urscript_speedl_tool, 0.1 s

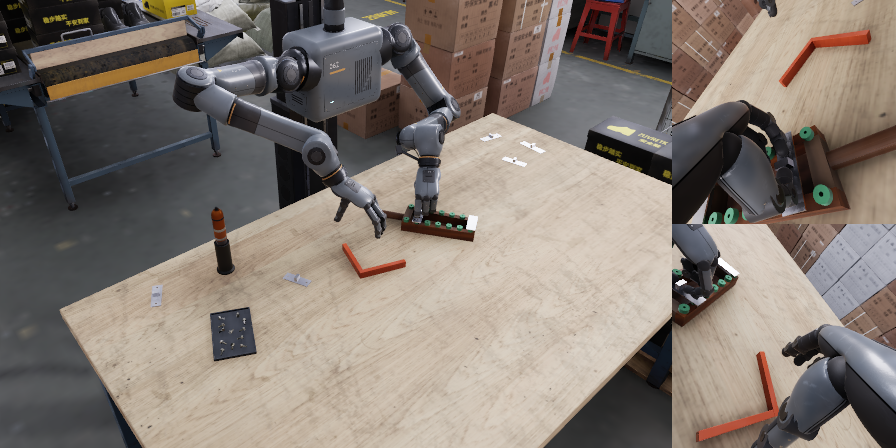R 55 857 1175, 0 100 0, 94 0 -35, 96, tips 17 -13 122, 29 106 123, 6 107 125, -18 107 121. L 239 950 1344, 0 100 0, 8 0 100, 5, tips 17 -31 108, 25 -61 109, 6 -44 74, -13 -40 66. Base. Camera 991, 0 59 81, 100 1 0

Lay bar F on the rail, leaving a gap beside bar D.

speedl(in_tool([0.000, 0.000, 0.000, 0.00, 0.00, 0.00]), a=5) # right
rq_move(0) # right
set_thumb([0.000, 0.000, 0.000]) # right
set_index([0.000, 0.000, 0.000]) # right
set_middle([0.000, 0.000, 0.000]) # right
set_ring([0.000, 0.000, 0.000]) # right
speedl(in_tool([-0.003, -0.002, -0.048, 0.00, 0.00, 0.00]), a=5) # left
rq_move(243) # left
set_thumb([0.000, 0.000, 0.000]) # left
set_index([0.000, 0.000, 0.000]) # left
set_middle([0.000, 0.000, 0.000]) # left
set_ring([0.000, 0.000, 0.000]) # left
set_base([0.000, 0.000, 0.00])
